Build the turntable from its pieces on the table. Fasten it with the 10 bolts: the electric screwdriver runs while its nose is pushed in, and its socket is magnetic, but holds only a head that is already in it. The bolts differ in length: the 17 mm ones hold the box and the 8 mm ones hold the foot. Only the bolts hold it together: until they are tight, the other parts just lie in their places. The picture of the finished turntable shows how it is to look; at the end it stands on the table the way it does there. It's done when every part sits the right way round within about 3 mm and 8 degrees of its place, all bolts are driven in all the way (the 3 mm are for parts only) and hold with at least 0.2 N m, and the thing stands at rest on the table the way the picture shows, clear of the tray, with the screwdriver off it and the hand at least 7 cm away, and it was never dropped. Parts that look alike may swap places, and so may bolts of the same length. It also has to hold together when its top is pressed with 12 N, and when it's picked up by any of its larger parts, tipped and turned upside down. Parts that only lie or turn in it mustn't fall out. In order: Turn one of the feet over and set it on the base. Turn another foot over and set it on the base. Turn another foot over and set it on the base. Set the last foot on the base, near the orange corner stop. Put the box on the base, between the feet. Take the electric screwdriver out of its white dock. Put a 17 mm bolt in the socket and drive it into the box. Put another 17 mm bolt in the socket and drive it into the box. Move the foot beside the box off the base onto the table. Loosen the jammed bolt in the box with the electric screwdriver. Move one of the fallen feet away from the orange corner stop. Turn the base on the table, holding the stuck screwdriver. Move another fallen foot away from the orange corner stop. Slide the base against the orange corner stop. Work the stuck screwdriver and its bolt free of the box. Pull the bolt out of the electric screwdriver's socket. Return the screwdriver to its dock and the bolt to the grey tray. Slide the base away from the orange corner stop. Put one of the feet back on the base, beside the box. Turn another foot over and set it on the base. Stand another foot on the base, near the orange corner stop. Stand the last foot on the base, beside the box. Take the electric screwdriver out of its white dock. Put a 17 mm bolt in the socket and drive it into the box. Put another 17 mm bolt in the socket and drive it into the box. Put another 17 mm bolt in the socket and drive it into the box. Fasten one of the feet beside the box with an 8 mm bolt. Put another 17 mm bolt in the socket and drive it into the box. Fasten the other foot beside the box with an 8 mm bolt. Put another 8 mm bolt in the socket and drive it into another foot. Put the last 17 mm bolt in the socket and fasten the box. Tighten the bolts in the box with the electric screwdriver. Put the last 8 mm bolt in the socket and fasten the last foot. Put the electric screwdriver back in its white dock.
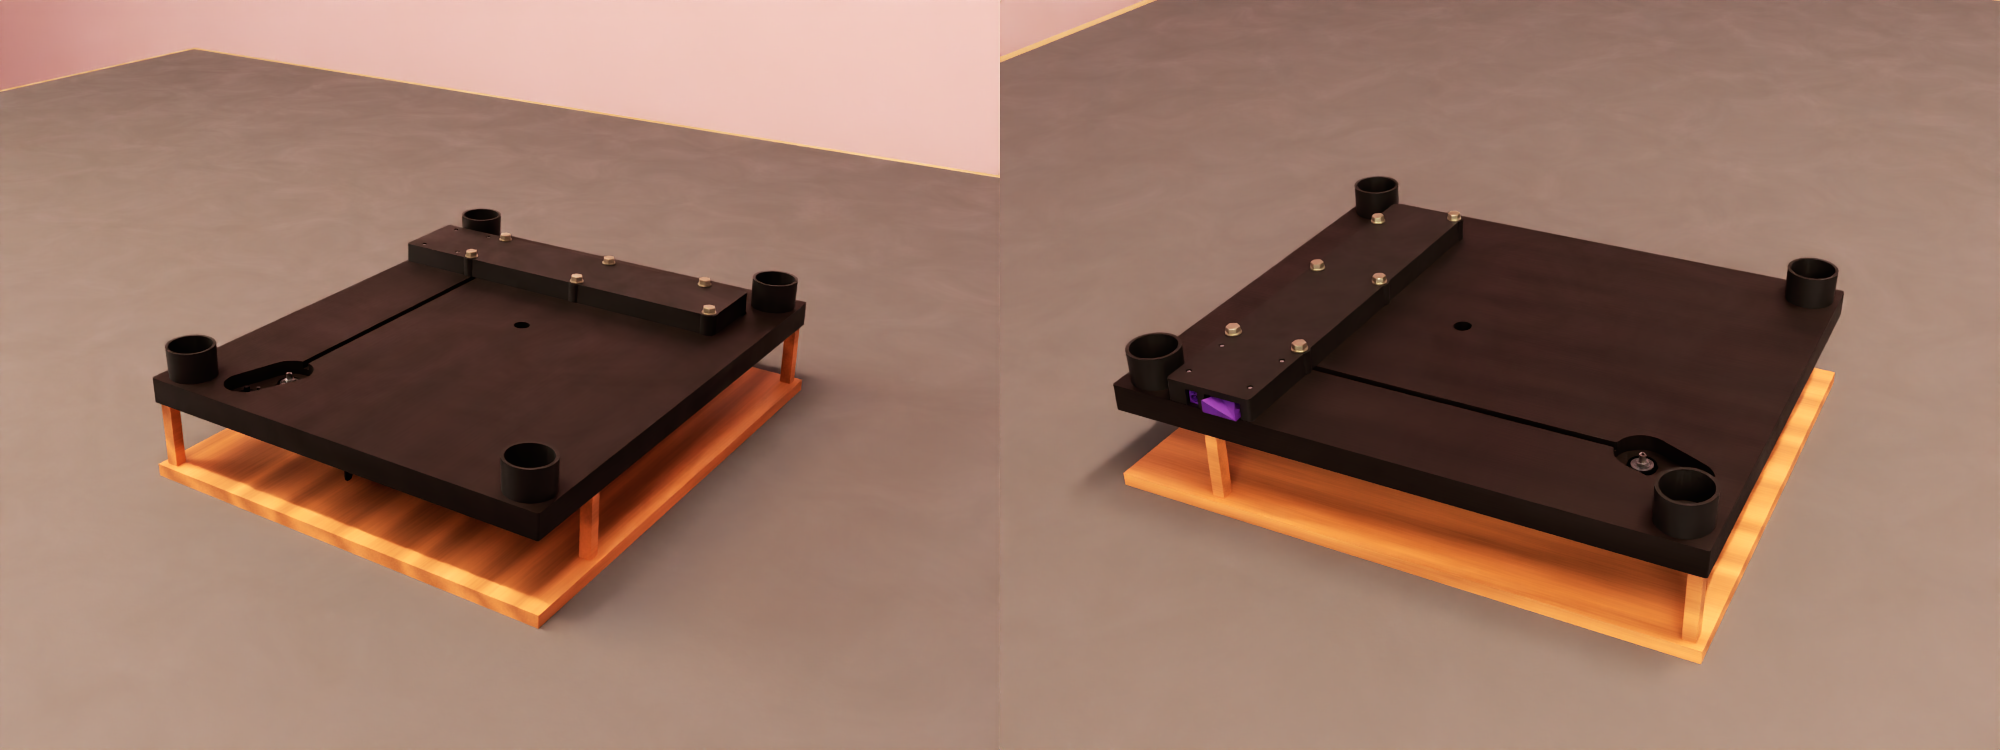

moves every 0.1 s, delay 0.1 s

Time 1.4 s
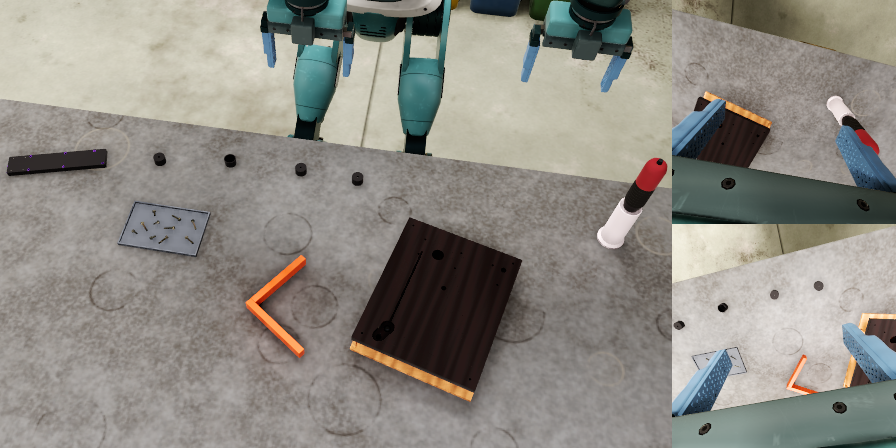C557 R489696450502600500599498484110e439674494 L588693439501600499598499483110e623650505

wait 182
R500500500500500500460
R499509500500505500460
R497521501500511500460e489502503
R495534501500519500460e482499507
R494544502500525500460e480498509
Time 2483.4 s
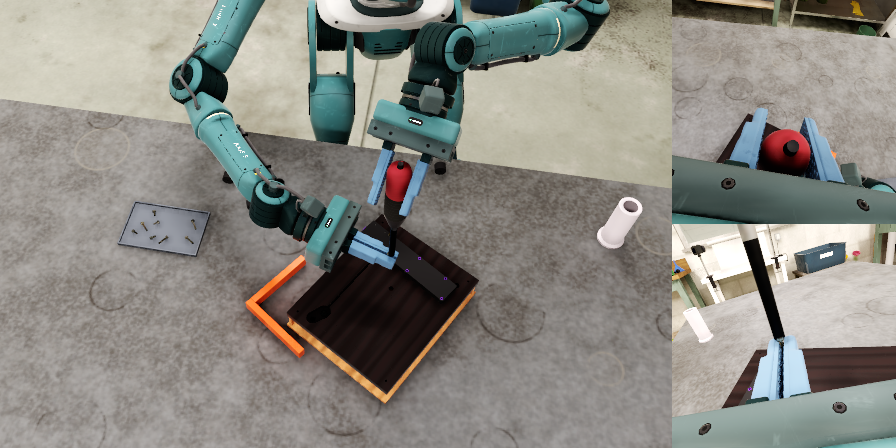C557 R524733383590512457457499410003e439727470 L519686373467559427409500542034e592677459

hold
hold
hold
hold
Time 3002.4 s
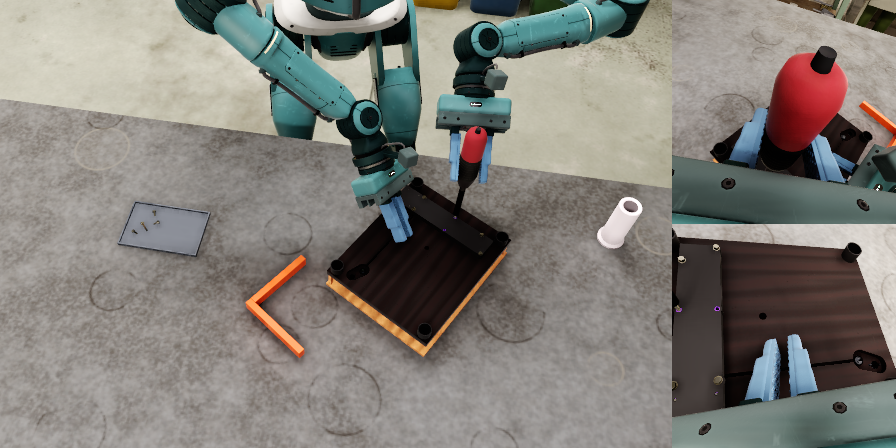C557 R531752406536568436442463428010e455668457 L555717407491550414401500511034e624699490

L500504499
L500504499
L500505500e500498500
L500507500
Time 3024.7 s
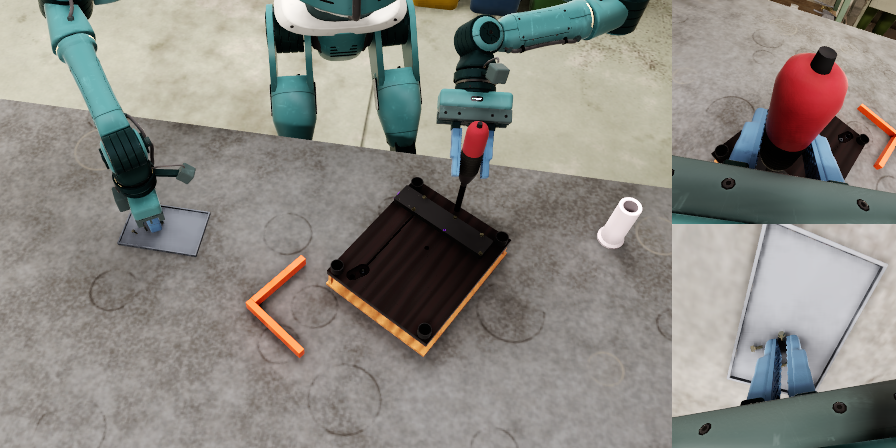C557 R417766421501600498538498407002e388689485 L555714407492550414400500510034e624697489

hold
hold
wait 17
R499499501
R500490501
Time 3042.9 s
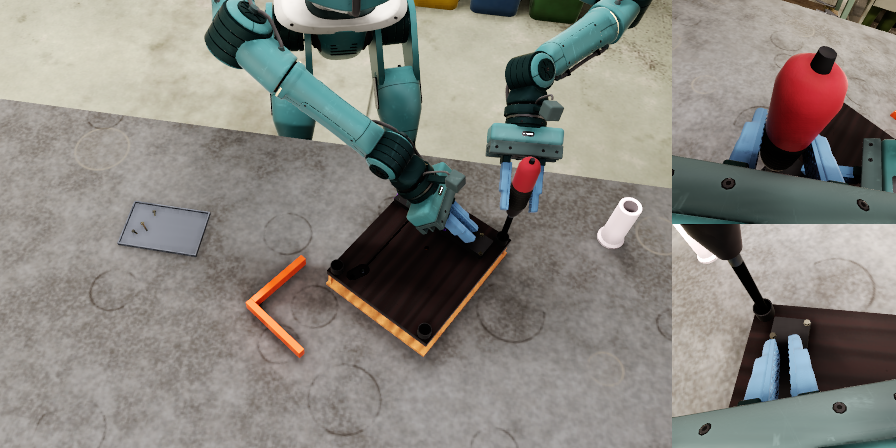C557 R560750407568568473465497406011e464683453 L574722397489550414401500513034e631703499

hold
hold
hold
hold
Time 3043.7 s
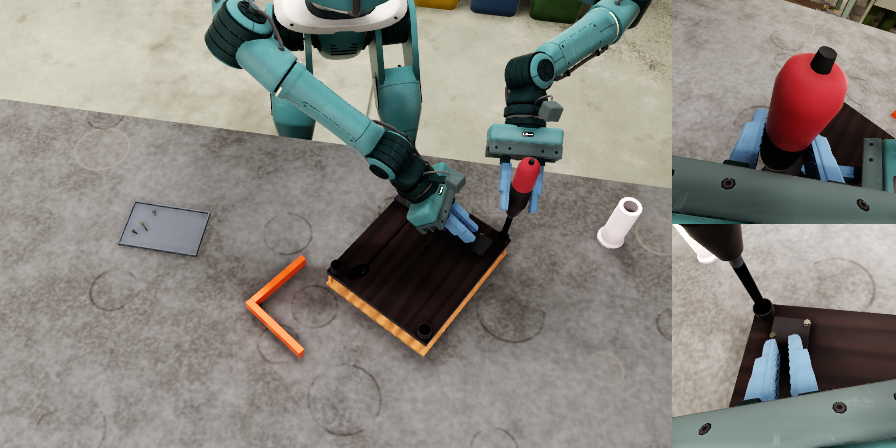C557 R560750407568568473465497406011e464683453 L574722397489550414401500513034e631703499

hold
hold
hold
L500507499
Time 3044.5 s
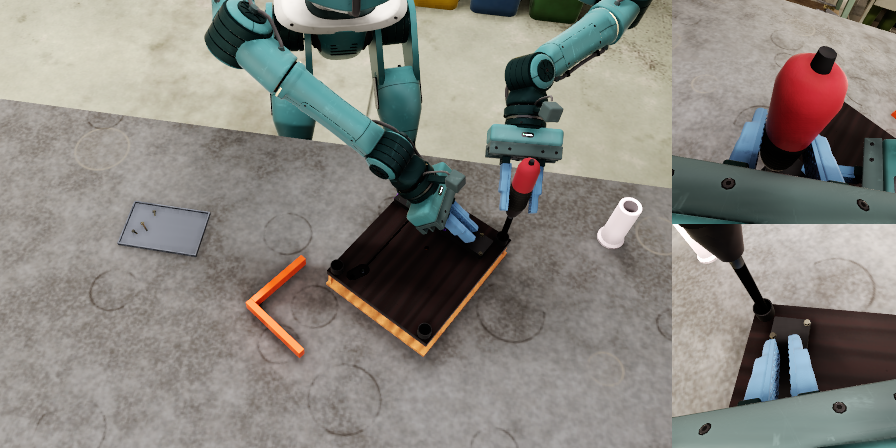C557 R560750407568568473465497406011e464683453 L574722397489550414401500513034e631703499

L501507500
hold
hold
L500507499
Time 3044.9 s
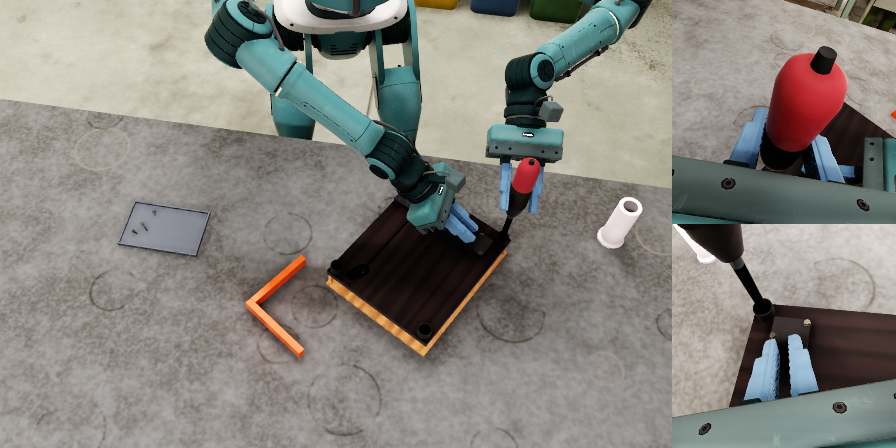C557 R560750407568568473465497406011e464683453 L574723397489550414401500513034e631703499

hold
hold
hold
hold
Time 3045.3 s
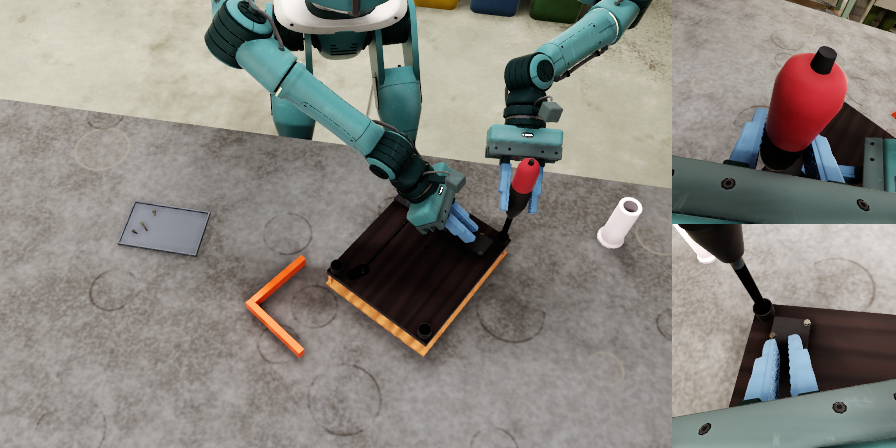C557 R560750407568568473465497406011e464683453 L574723397489550414401500513034e631703499

hold
hold
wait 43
L501503499
L501496499
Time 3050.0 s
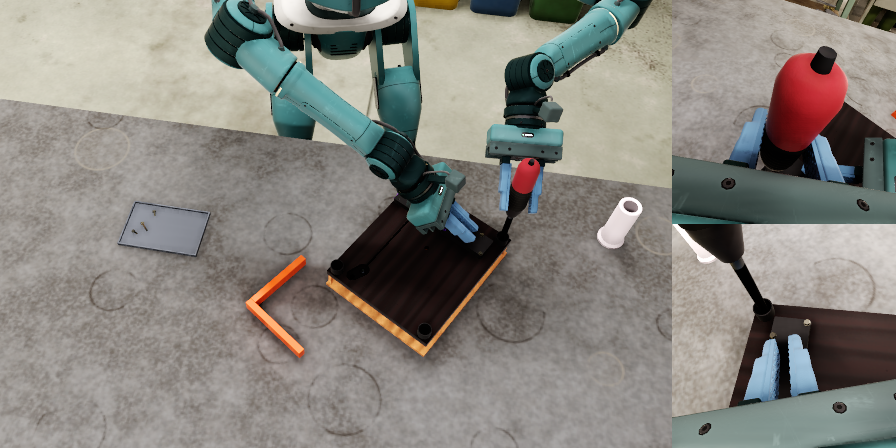C557 R560750407568568473465497406011e464683453 L574723397489550414401500513034e631703499

L500488499
L500480499
R498502503 L499472500
R496492504 L499472499
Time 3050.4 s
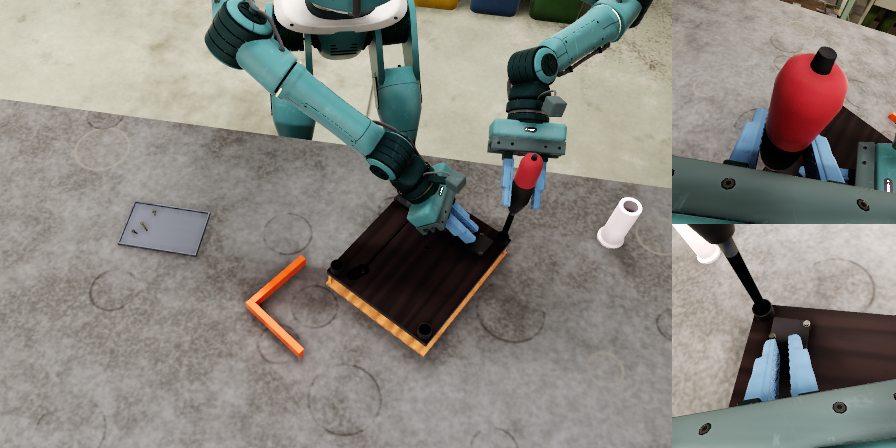C557 R560750407568568473465497406011e464682454 L574716397489551415401500513034e630700498

R488484504500498501503 L500473499e499486497
R477483506498494502503 L500477501
R466491508496489504497 L499486501
R457499508494483506500
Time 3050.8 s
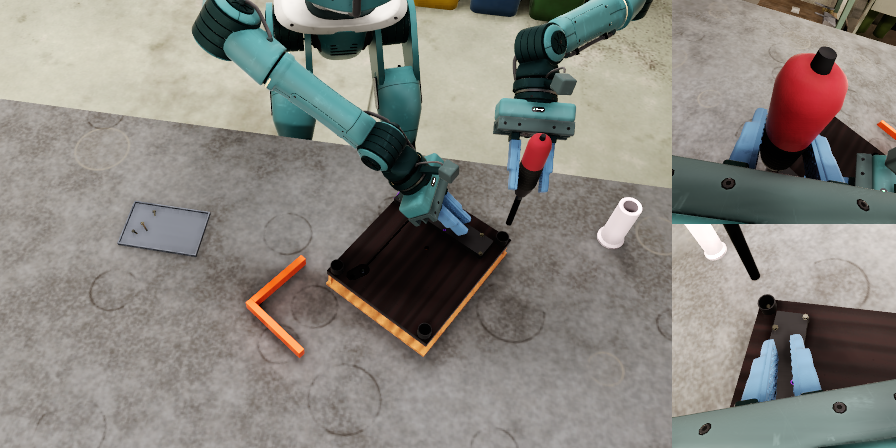C557 R554745408567570475469496405014e458678454 L574707397489551415401500513034e630696497

R450504508493478508500
R447505508493477508500
R447504508493477508500 L500499501
R447503507493477508500e464506507
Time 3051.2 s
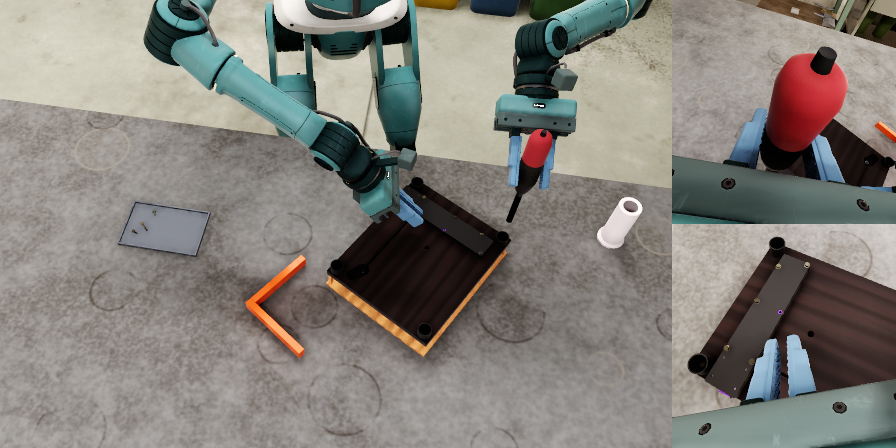C557 R530746412565575489503483402009e433682455 L574705397489551415401500513034e630695497

R446503508493477508500
R447504509493477508500
R446506509493476509500
R447506508493477509500
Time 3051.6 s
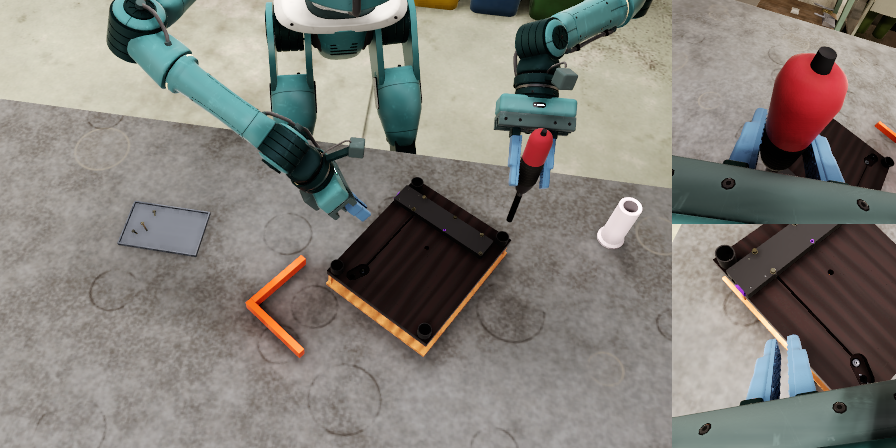C557 R507747415557582501539475411009e419684459 L574705397489551415401500513034e630695497

R446506507494477508500
R446506506493477508500e479499512
R445505506493477508500
R444504506493477509500
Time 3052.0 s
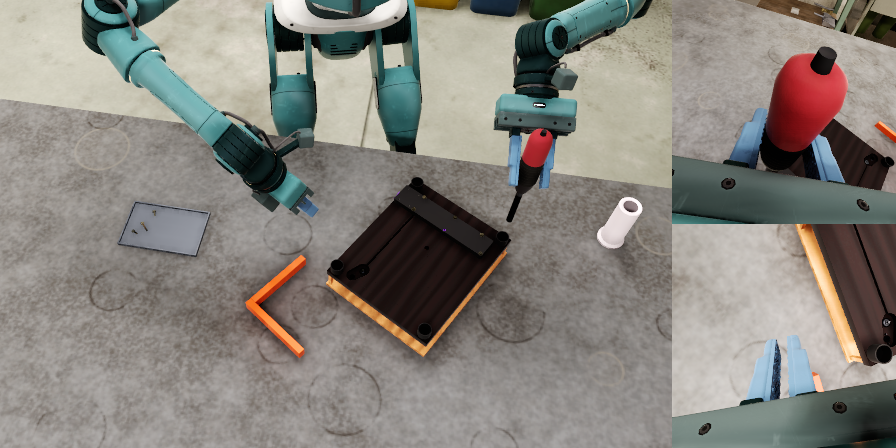C557 R483749418544589509569473433009e409684465 L574706397489551415401500513034e630696497

R443504506493477509500
R443504506493477509500e479497517
R444503505493477508500
R444504504493477508500
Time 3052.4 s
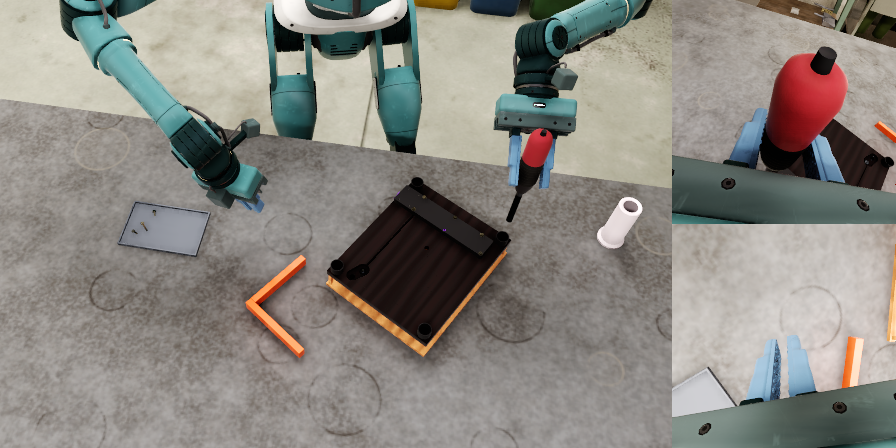C557 R458751420529595512591477464009e399684473 L574705397489551415401500513034e630695497

R445504504493477508500
R446504505493477509500e481500521
R446504505493478509500
R446504504493478508500
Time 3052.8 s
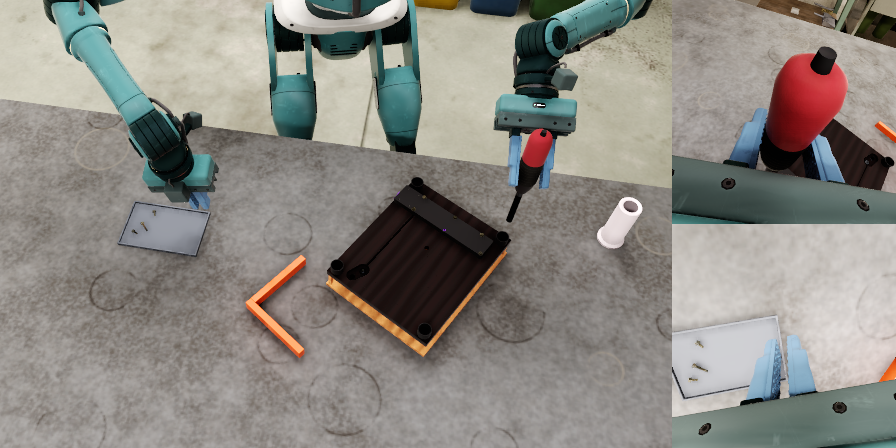C557 R437752422516598510599485496009e392684480 L574705397489551415401500513034e630695497

R453508503494481507500
R467514502495486505500
R482519501497491503500
R492520500499496502500e500502499
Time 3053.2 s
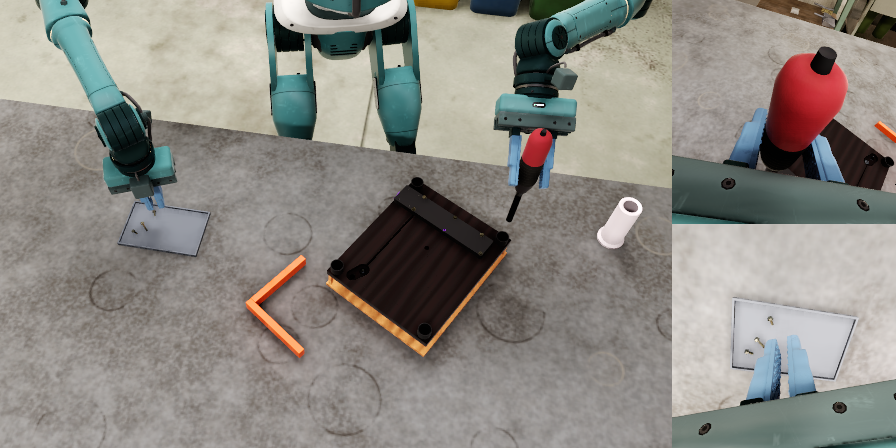C557 R417757423504600502597496526009e385688489 L574705397489551415401500513034e630695497

R498515500
R500507500
hold
hold
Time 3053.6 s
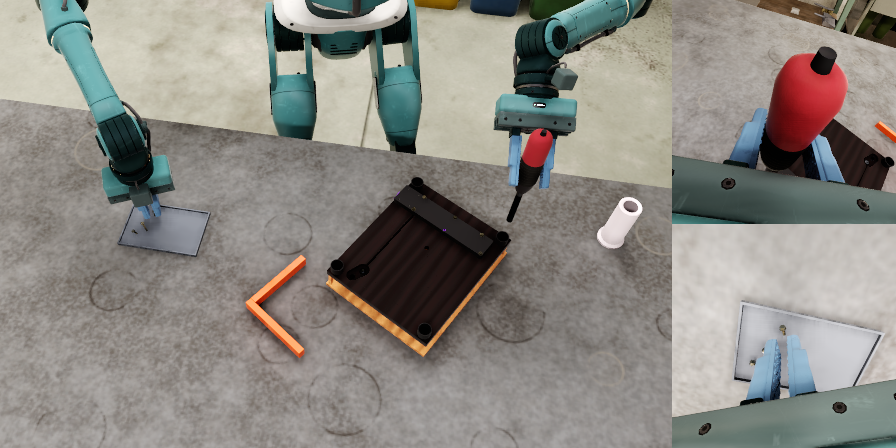C557 R416762423502600502596497528009e385688488 L574705397489551415401500513034e630695497

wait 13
R500501500
R501504501
R501506501
R501507501
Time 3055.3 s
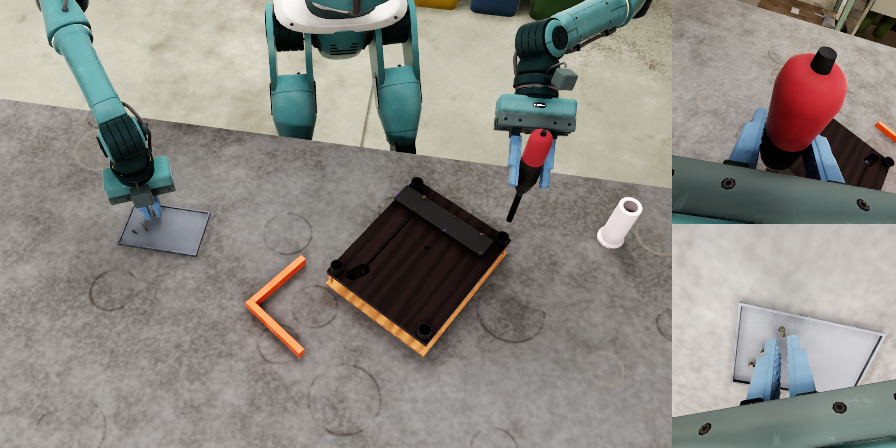C557 R416763423502600502596497527009e386688488 L574705397489551415401500513034e630695497

R501507501
R501506500
R500504500
R500502500
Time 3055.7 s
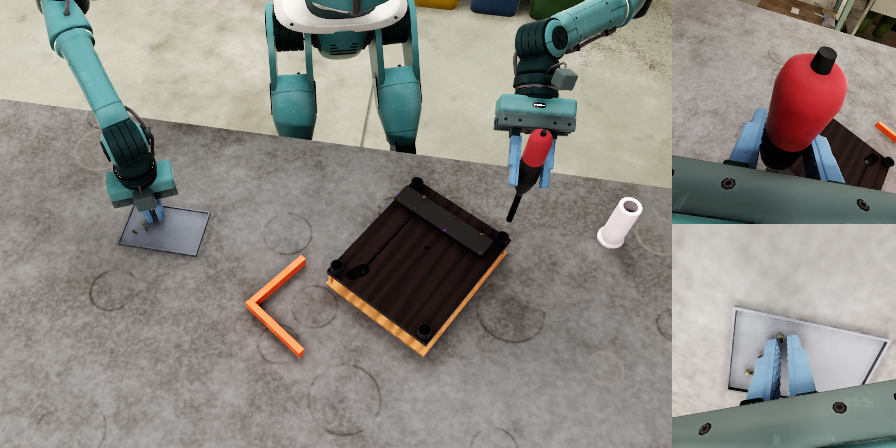C557 R417766423502600502596497527009e386689488 L574705397489551415401500513034e630695497

R500501500
hold
R500501500500500500491
hold
hold
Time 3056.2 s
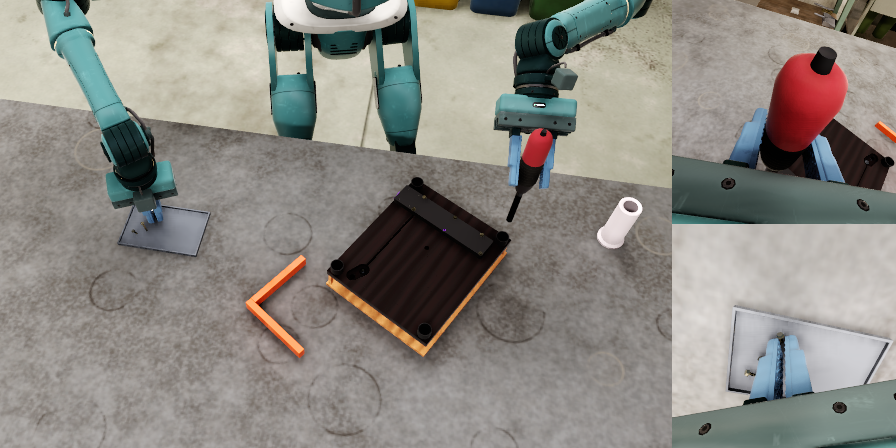C557 R417766423502600502596497527003e386689488 L574705397489551415401500513034e630695497

hold
hold
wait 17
R500495501
R500484501
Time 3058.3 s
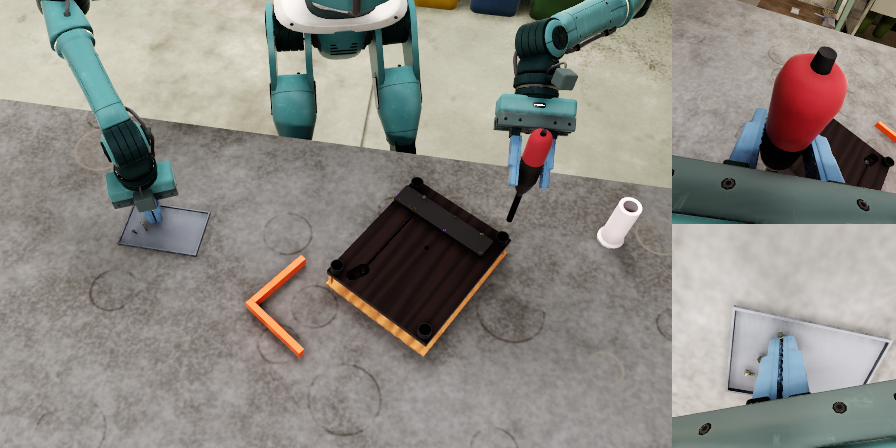C557 R417766423502600502596497527002e386689488 L574705397489551415401500513034e630695497

R508476499502503498500
R521475497506509495500
R536480493510514492500
R548487490513518488500e525494470
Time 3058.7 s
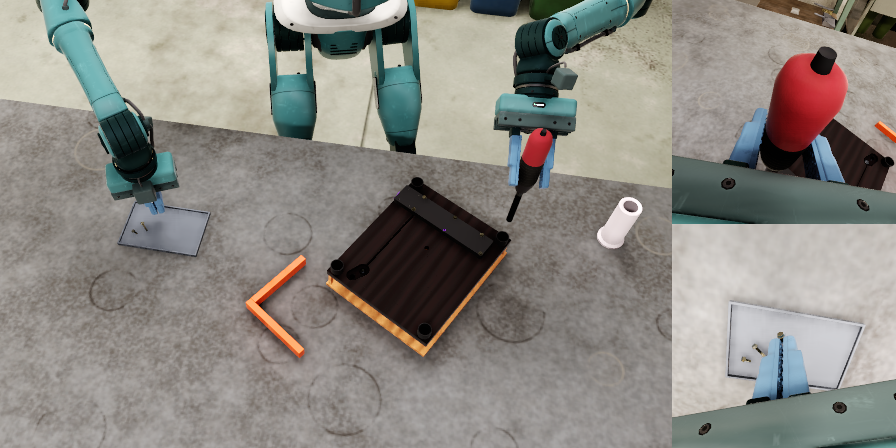C557 R423756422508599507598491518002e389686483 L574705397489551415401500513034e630695497

R554491489515521487500
R556490489515522487500
R556490490515522486500
R556491489515522486500
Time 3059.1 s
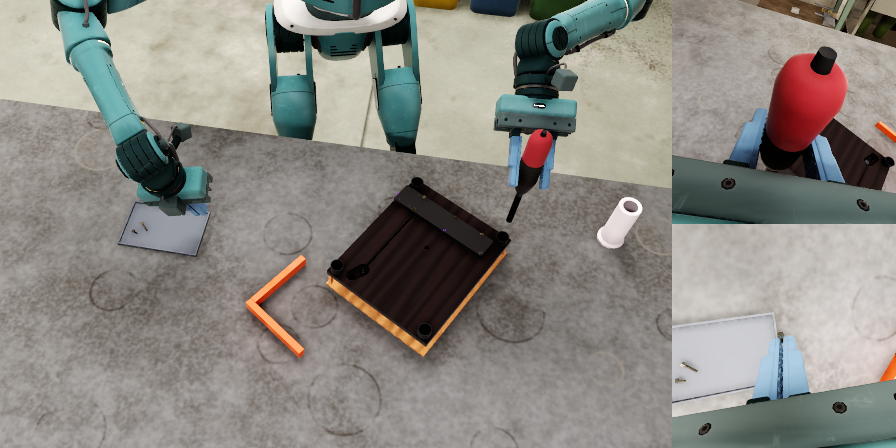C557 R443752418528594522596474488002e398686473 L574705397489551415401500513034e630696497

R556491488514522487500e523507481 L494498498
R556490487514522487500 L485494494500501500500
R555490486514522486500 L473488490500502500500
R555492486515522486500 L462482487500502500500
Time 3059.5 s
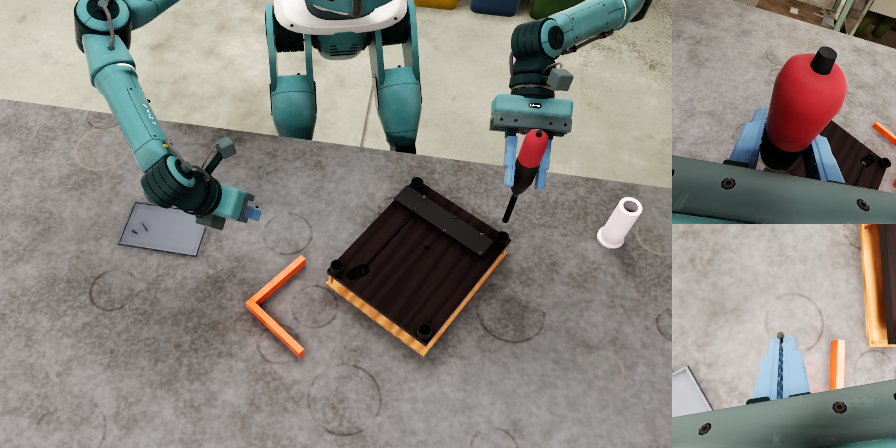C557 R471748413557577528576463446002e411691463 L569704395488551415401500514034e626695492

R554491486515522486500e519512489 L456479486500502500500e472486469
R553489485514522486500 L455477486500502500500
R553488484514522487500 L455479485500503500500
R553490484514522487500 L458482485500503500500
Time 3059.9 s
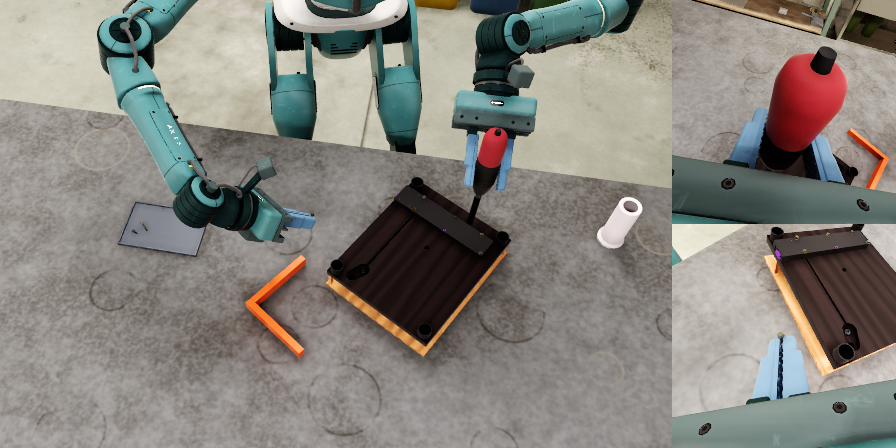C557 R492744407577559522549465420002e418695459 L553696389486551415401500517034e616690481

R554488483514522486500 L466488488
R552487482515522486500e517511494 L479500494499501500500
R549488481514522487500 L491508497e495501498
R549489483514522488500 L498508498
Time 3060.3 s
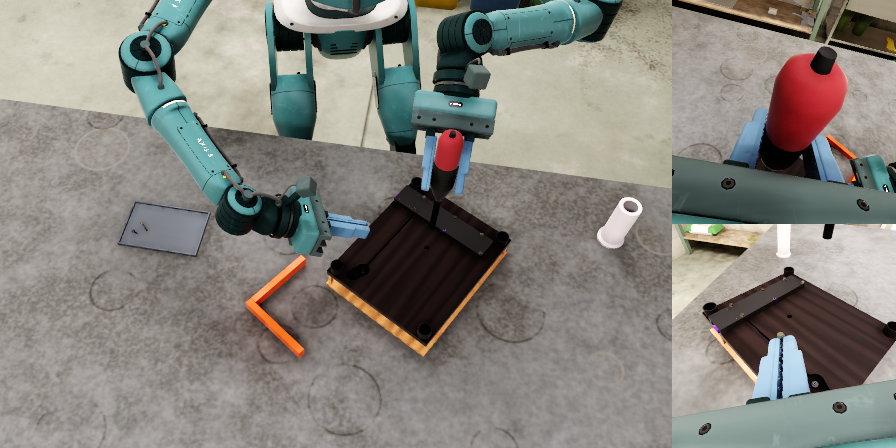C557 R519739399593536503510482402002e428702455 L537693384483551416402500520034e604688473

R541490487512519489500 L500504501
R532495490509514492500 L500507502
R519497493504509495500 L501504500
R508499497501504498500 L500501500
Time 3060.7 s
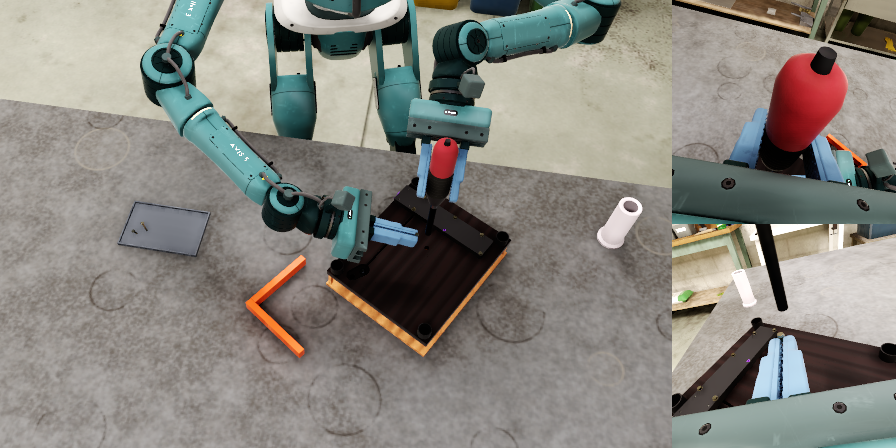C557 R536735394596524485484499401002e434706454 L537696384483551416402500520034e604688474

hold
R499499500
hold
hold
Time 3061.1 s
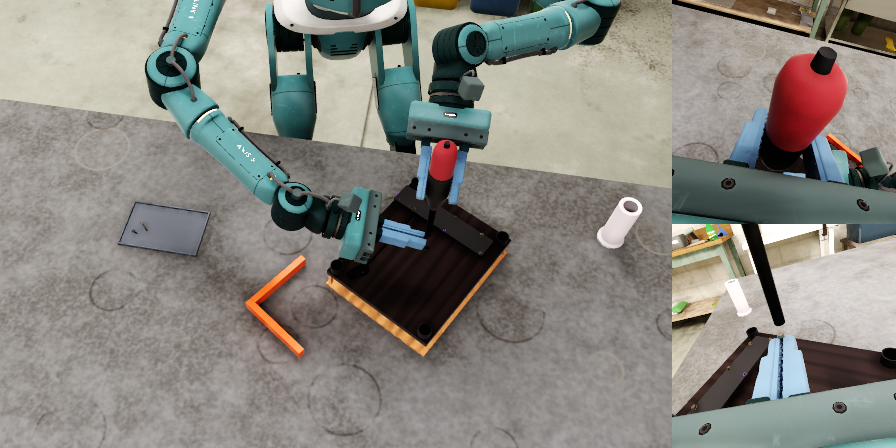C557 R536735394596523483482500402002e434706454 L537696384483551416402500520034e604689474

hold
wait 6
L499502502
L498505503
L498504503
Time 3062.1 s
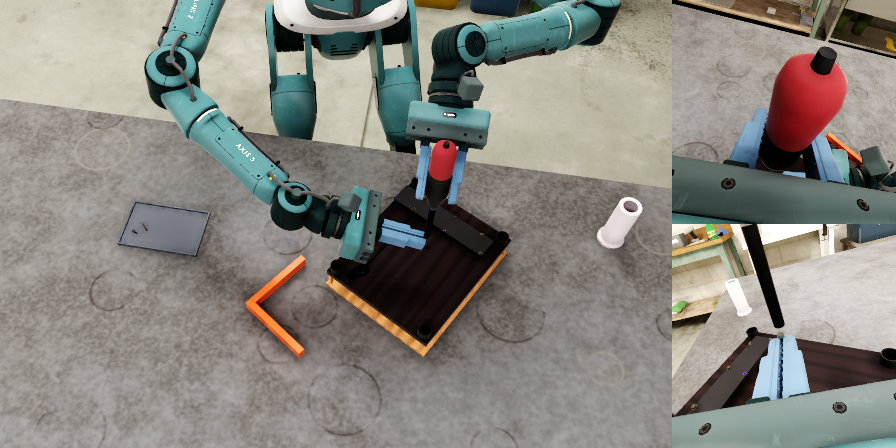C557 R536735394596523483482499402002e434706454 L537697384483551416402500520034e604689474

L499501501
L500500500
L500501500
L500502501
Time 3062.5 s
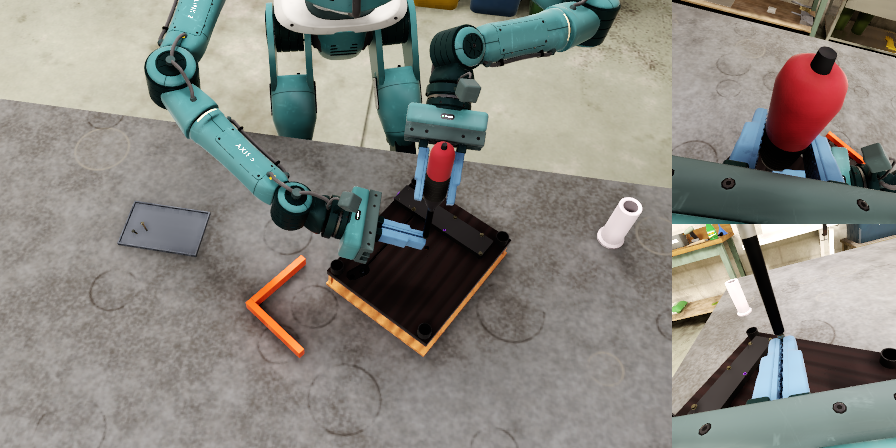C557 R536735394596523483482499402002e434706454 L537698384483551416402500520034e604689474

L500502501
hold
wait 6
L500502500
L500504500
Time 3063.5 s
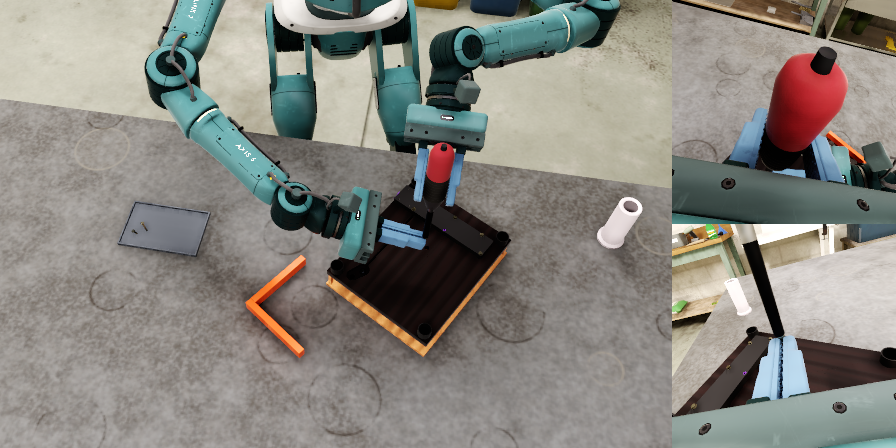C557 R536735394596523483482499402002e434706454 L537698385483551416402500520034e604690474

L500506501
L500506501
L500506500
L500506500
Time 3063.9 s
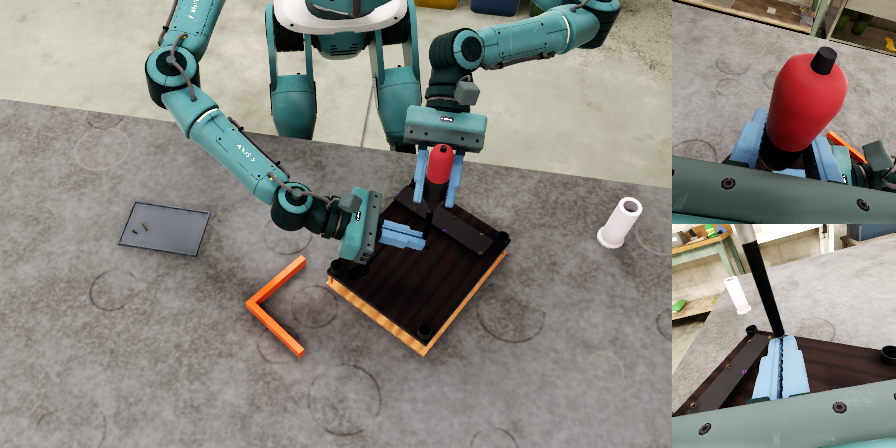C557 R536736394596524483482499402002e434706454 L537699385483550415402500520034e605691474

R501496500500500497500
R501496500499500493500 L500505500
R502497500498500490500
R502497500498500489500
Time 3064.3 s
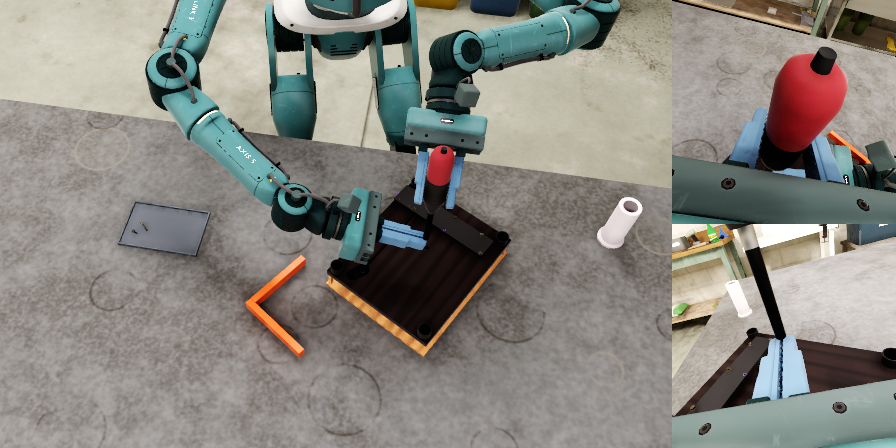C557 R537735394597518483482500402002e434711455 L537700385483550415402500519034e605691474

R502497500499500488500
R502497500499500488500
R501498500498500490500 L498503501
R501498501 L499500501
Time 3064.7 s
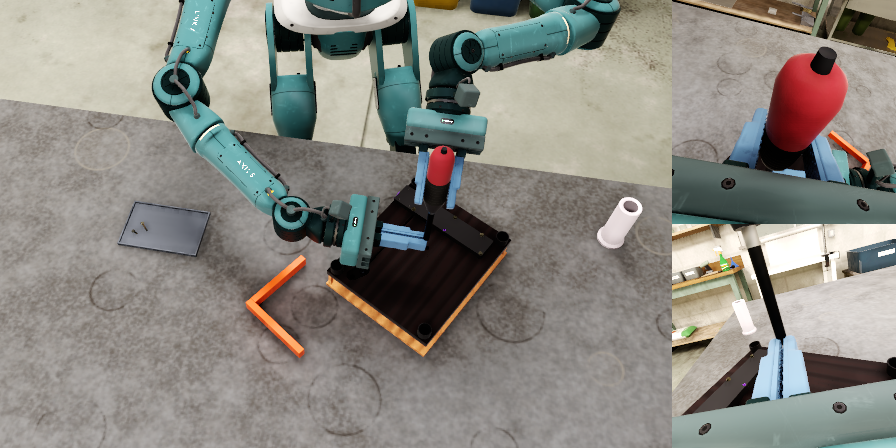C557 R537735393598504482482500402002e435719456 L537700385484550415402501519034e605691474

L499498501
hold
hold
hold
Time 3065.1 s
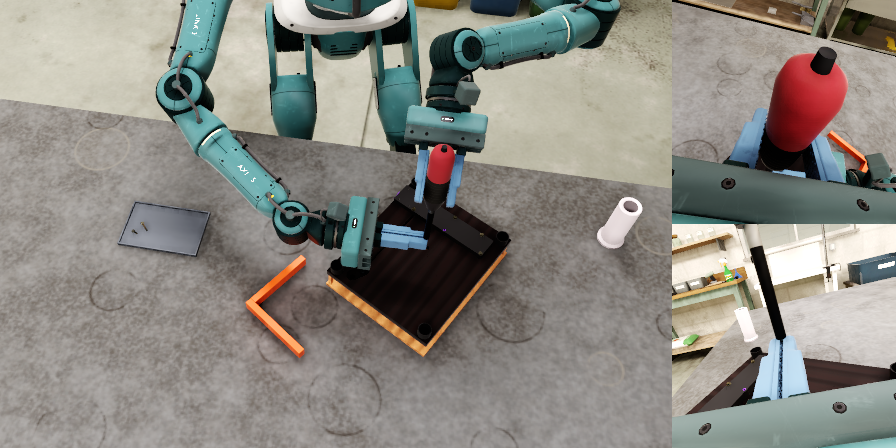C557 R538735393598500482482500402001e436721457 L537699385484551415402501520034e605690474

R500499500
hold
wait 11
R500499500500500500514
R500499500500500500510
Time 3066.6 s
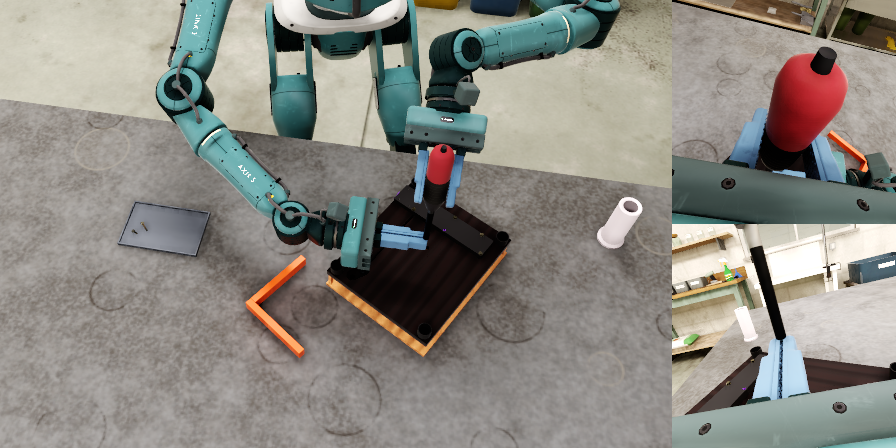C557 R537735393598500482482500402001e436721457 L537699385483551415402501520034e605691474

hold
hold
hold
hold
R496499501 L499497498500501501500
